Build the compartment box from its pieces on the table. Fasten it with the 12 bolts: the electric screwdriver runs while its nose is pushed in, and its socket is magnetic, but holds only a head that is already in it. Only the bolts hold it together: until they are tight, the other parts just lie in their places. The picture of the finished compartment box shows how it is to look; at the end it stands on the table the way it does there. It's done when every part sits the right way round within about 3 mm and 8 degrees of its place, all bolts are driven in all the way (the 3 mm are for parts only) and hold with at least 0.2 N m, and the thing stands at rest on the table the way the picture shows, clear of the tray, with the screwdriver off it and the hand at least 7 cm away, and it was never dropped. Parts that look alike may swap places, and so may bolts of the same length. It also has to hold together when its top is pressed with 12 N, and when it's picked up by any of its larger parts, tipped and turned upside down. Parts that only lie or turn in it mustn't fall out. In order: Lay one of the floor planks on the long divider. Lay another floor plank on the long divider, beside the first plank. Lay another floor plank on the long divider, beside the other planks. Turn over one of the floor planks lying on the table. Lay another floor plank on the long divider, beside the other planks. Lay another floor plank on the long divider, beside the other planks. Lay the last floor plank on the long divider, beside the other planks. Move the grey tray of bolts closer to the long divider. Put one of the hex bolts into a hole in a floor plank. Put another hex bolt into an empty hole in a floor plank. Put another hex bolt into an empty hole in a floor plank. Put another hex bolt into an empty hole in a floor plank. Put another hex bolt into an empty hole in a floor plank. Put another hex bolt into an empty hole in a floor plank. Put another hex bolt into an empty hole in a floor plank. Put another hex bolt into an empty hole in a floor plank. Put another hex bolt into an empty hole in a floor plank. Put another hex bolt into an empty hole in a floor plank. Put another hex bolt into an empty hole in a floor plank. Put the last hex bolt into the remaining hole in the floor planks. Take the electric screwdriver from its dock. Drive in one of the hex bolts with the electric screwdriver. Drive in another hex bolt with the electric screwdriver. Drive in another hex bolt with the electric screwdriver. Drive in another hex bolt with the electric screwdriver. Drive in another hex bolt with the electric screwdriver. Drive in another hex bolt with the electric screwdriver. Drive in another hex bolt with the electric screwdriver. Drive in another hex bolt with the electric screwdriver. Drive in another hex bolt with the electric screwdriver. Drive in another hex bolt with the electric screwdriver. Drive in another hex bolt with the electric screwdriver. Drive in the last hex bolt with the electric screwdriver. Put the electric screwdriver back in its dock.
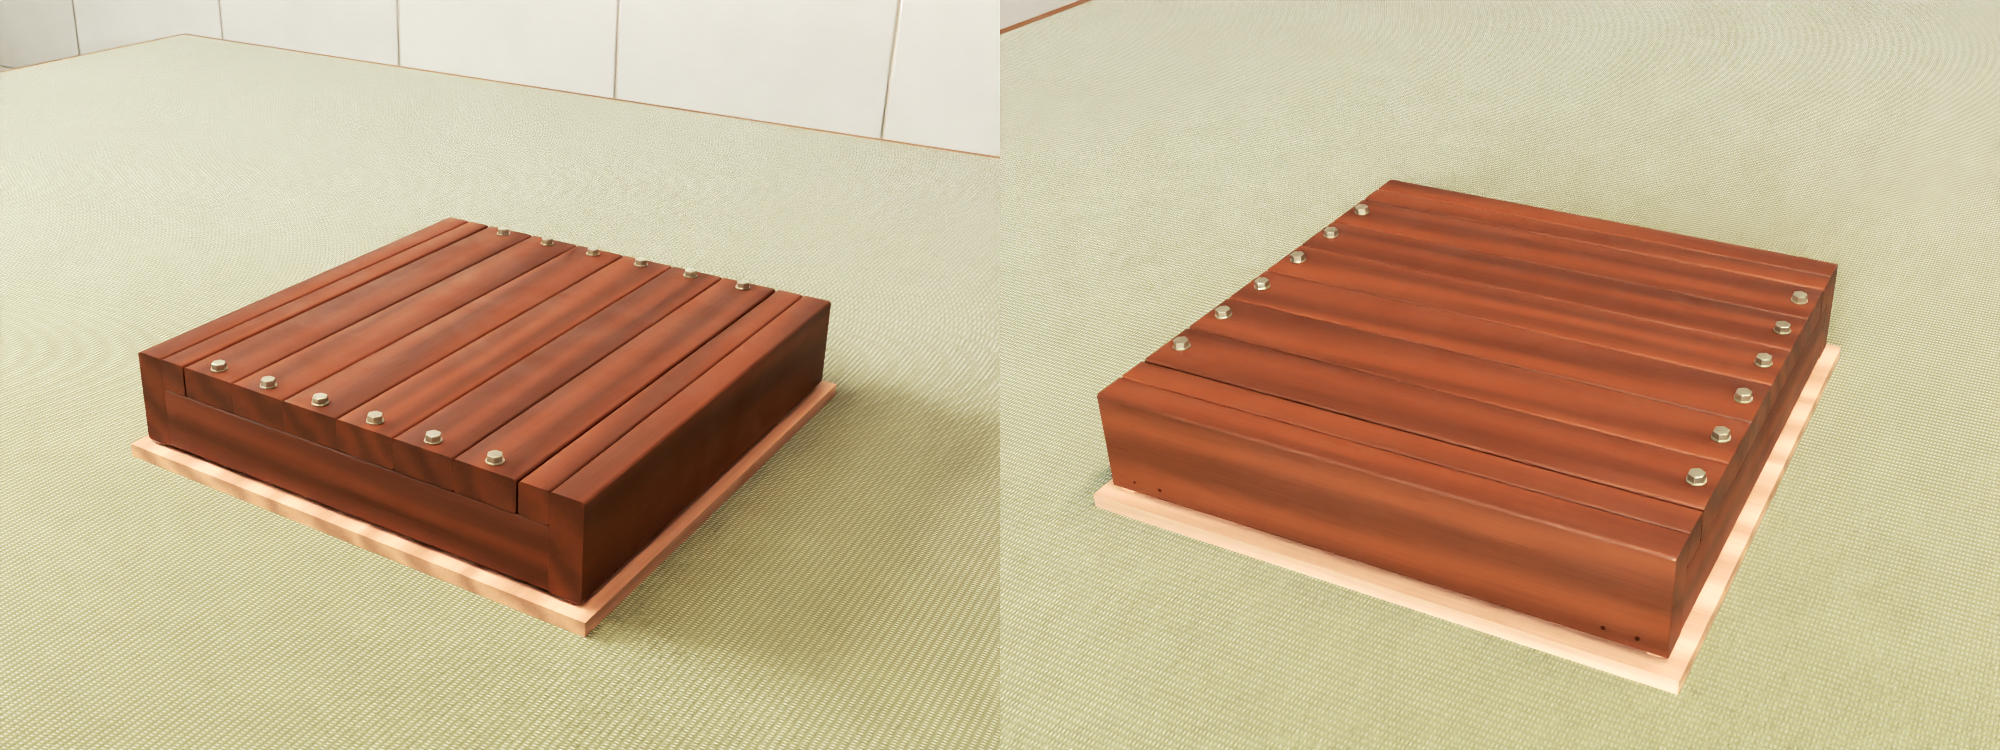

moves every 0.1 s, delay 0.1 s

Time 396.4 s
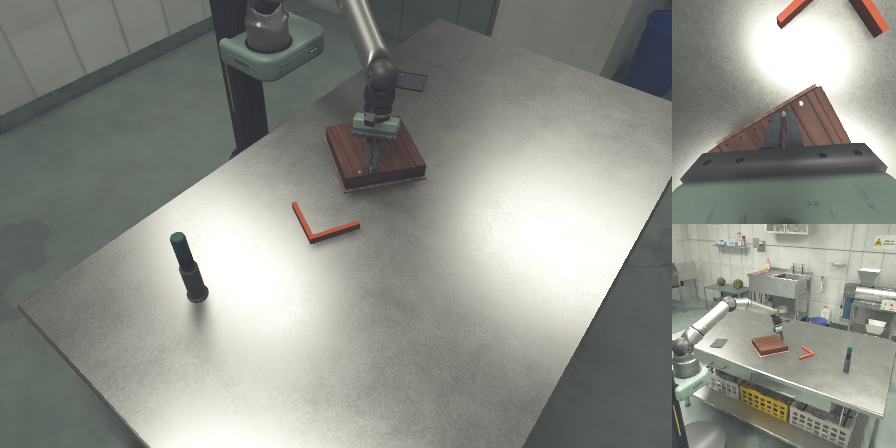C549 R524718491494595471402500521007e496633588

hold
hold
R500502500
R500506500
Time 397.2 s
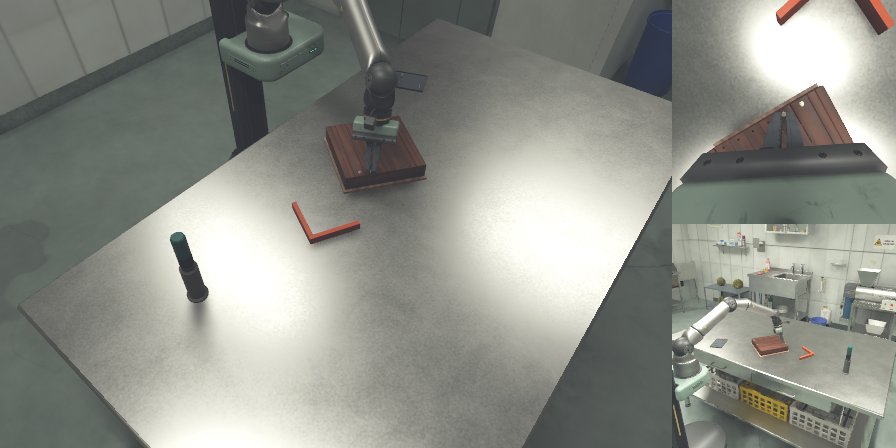C549 R524720491494595471402500521007e496634587

hold
hold
hold
hold
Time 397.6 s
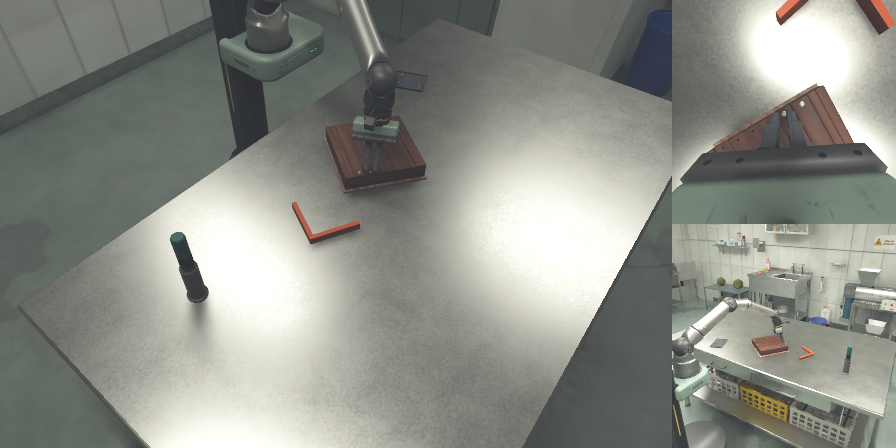C549 R524721491494595471402500521012e496634587

hold
hold
hold
hold
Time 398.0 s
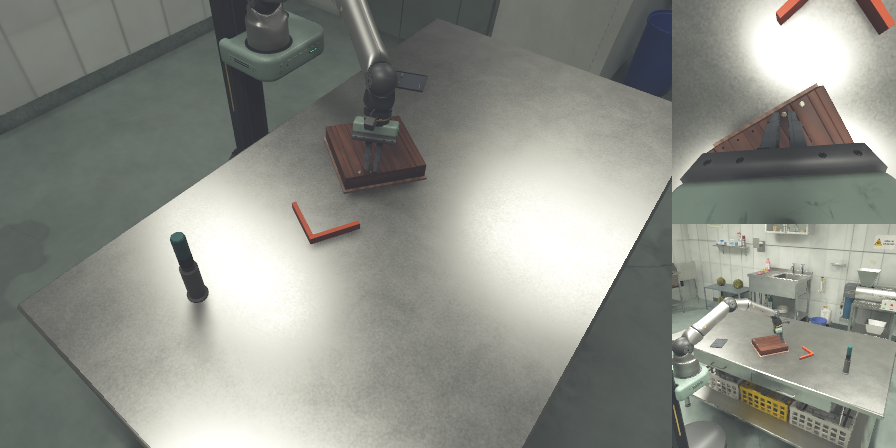C549 R524720491494595471402500521012e496634587

hold
hold
hold
hold
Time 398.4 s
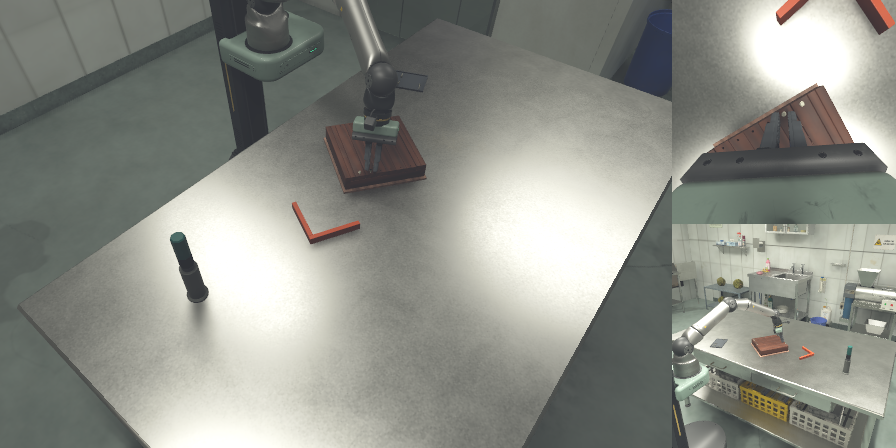C549 R524720491494595471402500521012e496634587

hold
hold
hold
hold
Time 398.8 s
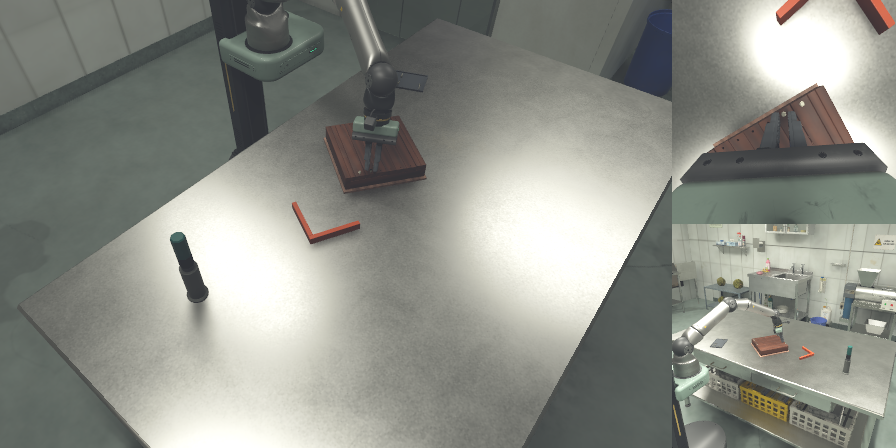C549 R524720491494595471402500521012e496634587

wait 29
R500497502
R501490505501500499500
R504484513504500499500e500490508
R508485530509500498500
R512489545513500497500
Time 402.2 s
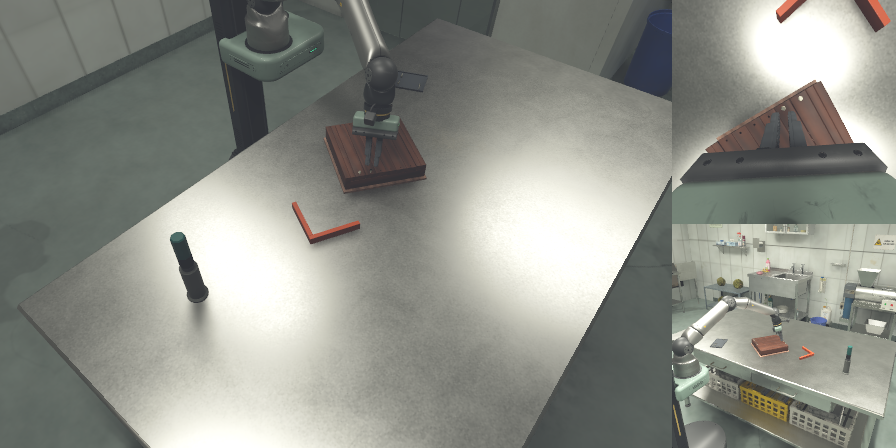C549 R525716495495597475402500521012e496629591

R513490551515500497500
R514491553516500497500
R514493554517500497500
R514494554517500497500
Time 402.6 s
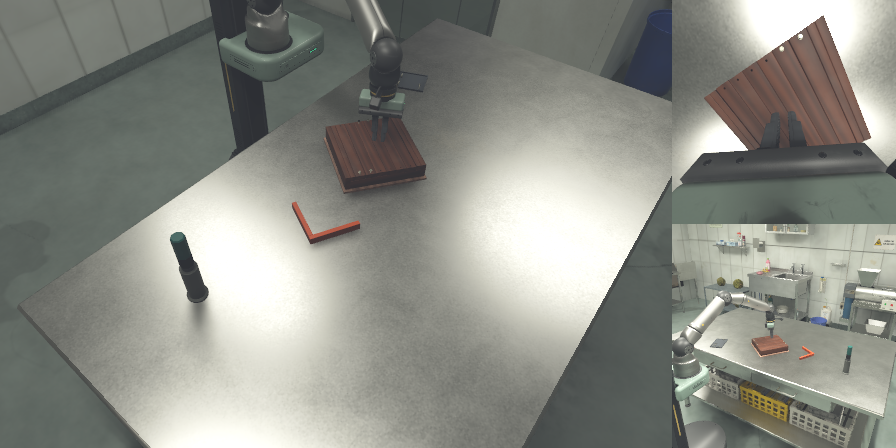C549 R531712518500600497402501521012e494621596

R514496555516500497500
R514497556516501496500
R514498556517501496500
R514498555517500497500
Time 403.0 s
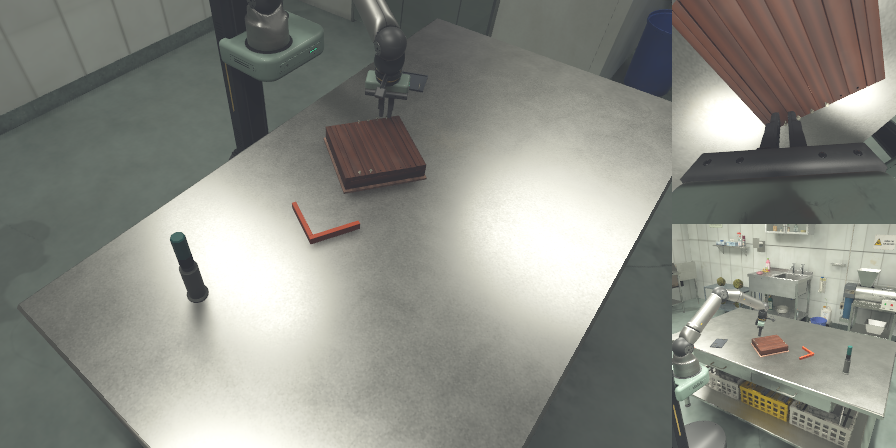C549 R537710542505598521403501522012e492615601

R514499554516500497500
R514501554516500497500
R513504553517500496500
R513508553517500496500
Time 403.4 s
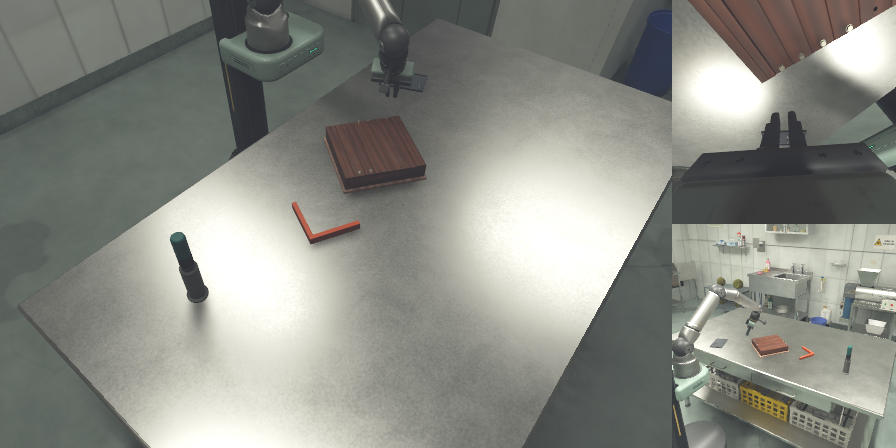C549 R543710563509591540403500522012e491613604

R513513551517500497500
R513516550517500497500
R512519548516500496500
R511520547516500496500
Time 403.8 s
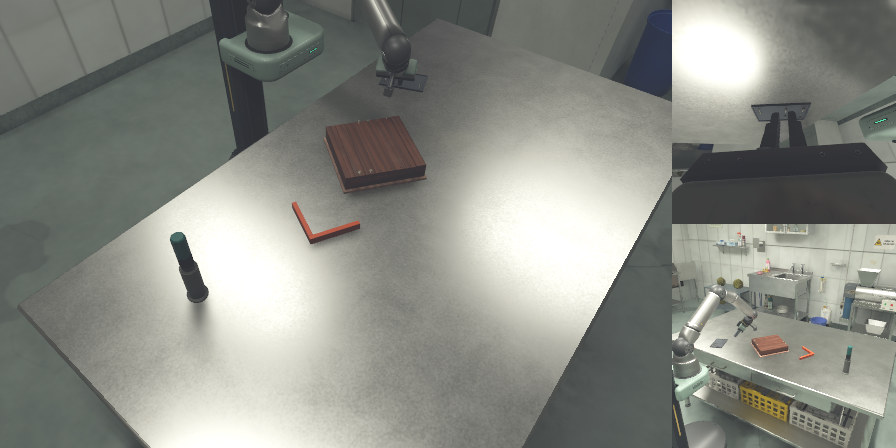C549 R549715586514577562403499522012e493615603

R512521545515500497500
R511519540514501497500
R508515531511501498500
R505511520507500498500
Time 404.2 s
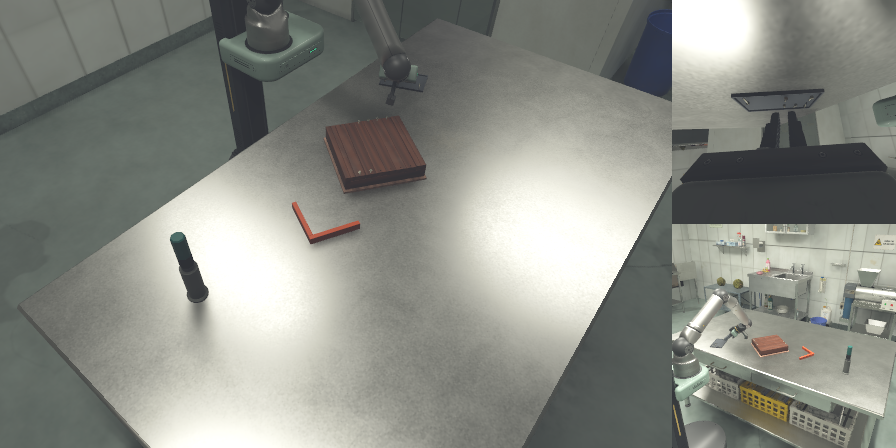C549 R554724606518561578403499522012e497621599

R503505511
R500501503501500500500
hold
hold
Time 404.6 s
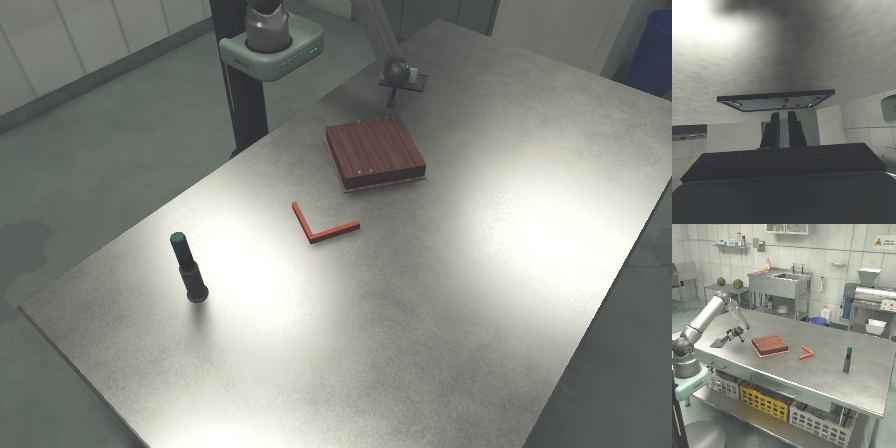C549 R555727611518555582403499522012e499624598

hold
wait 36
R501500502501500500500
R503502512507501498500
R505504521512502497500
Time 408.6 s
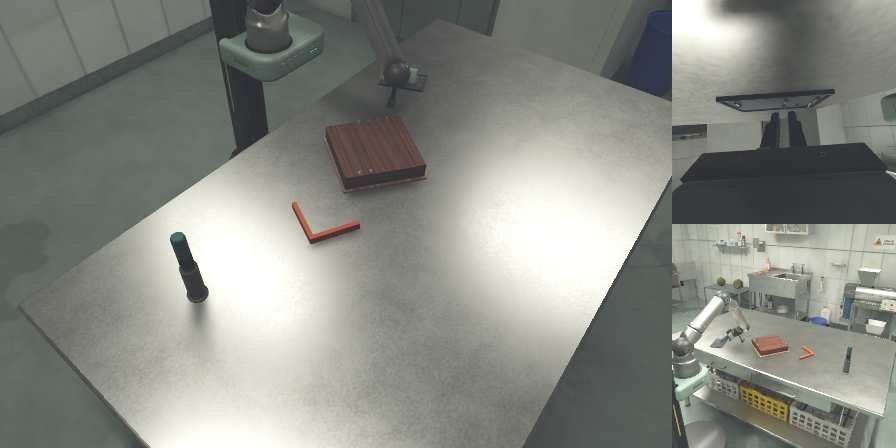C549 R555727612519553582403499523012e499624598

R504506520511502497500
R503507515508501498500
R502508509e506509498
R501508505
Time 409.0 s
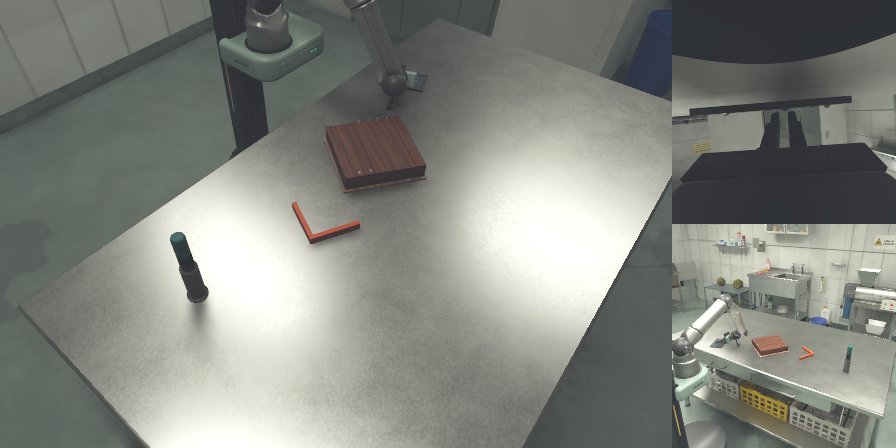C549 R557730620522540589403499525012e500631594

R500505503
R500502500
hold
hold
R500501500
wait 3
R500501500500500500496
